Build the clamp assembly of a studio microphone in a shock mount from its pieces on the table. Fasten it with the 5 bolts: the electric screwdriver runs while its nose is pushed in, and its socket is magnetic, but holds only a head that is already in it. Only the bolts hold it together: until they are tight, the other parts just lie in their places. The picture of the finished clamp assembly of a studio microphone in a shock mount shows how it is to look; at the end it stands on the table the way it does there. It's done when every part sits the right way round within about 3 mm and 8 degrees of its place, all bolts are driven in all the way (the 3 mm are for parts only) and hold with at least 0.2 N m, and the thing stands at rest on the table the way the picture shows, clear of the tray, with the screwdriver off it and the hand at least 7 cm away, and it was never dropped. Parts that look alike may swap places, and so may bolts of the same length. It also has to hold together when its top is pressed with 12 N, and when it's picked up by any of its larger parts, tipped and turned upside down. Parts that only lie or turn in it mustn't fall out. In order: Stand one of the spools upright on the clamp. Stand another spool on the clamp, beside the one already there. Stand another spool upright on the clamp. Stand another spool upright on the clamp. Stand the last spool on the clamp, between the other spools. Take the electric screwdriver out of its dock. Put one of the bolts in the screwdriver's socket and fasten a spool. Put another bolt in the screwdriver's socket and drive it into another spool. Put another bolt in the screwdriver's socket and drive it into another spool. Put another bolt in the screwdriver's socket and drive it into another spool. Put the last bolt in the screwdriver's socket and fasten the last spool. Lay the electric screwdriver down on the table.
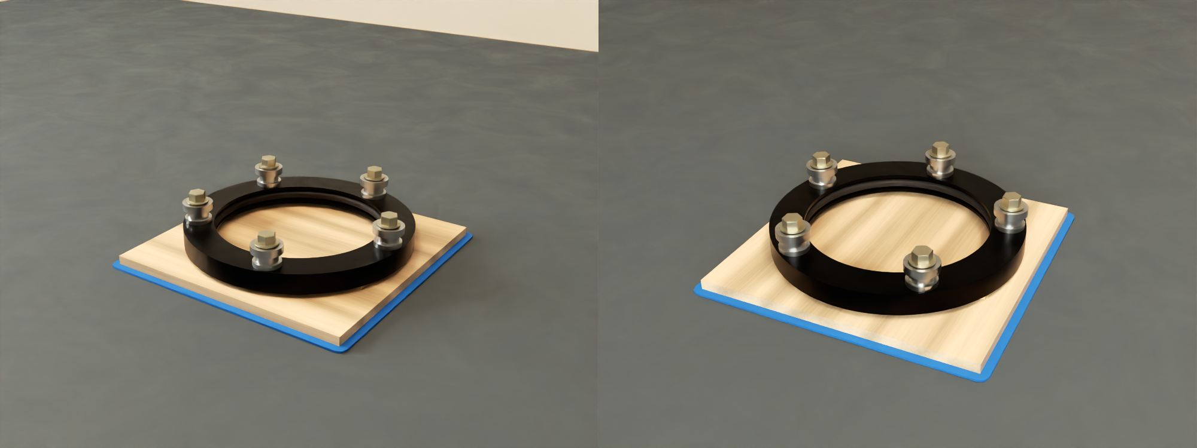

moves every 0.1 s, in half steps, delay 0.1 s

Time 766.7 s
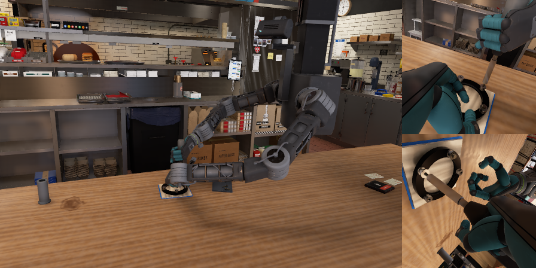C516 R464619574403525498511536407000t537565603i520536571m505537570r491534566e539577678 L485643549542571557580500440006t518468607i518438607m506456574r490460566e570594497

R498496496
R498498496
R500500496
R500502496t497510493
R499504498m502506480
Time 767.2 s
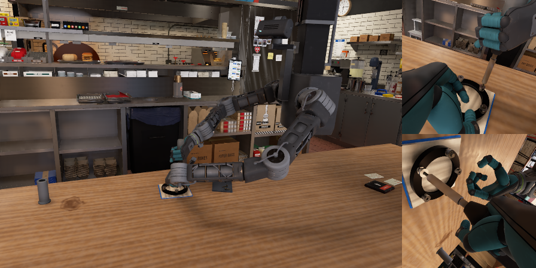C516 R464619573403525498511536407000t537565603i520536571m505537570r491534566e539576677 L485643549542571557580500440006t518468607i518438607m506456574r490460566e570594497

R500506500
R501506502
R501506502
R498506501m501506480
R498506501
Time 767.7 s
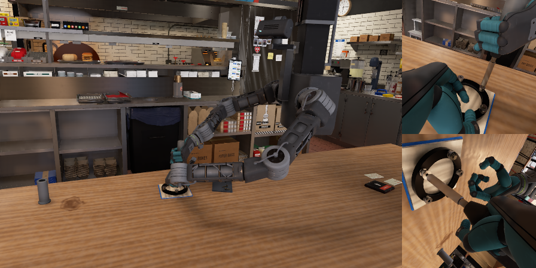C516 R464620573403525498511536407000t537565602i520536571m506537570r491534566e539578677 L485643549542571557580500440006t518468607i518438607m506456574r490460566e570594497

R500498500
Rt497509495
Ri501509483
hold
hold
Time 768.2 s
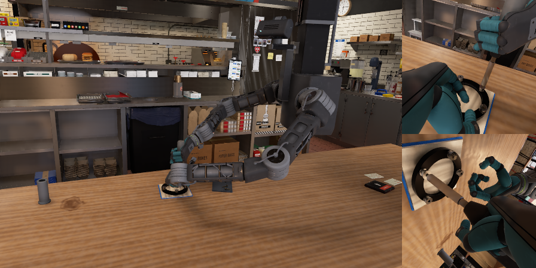C516 R464620573403525498511536407000t537565602i520536571m506537570r491534566e539577677 L485643549542571557580500440006t518468607i518438607m506456574r490460566e570594497

hold
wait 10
Ri502509483
hold
hold
hold
